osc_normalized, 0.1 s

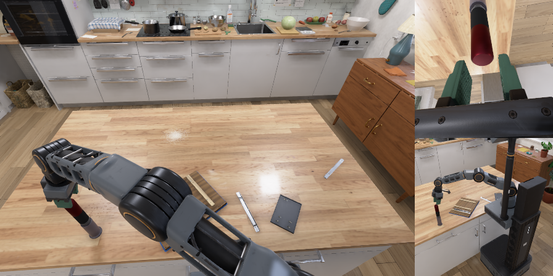R 384 569 270, -3 27 -96, -100 -5 2, 39. Base. Camera 23 162 829, 73 -5 -68, -7 -100 0

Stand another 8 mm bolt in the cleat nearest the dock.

[0.006, -0.130, -0.023, 0.004, 0.045, 0.079, 0.79, 0.000, 0.000, 0.000]
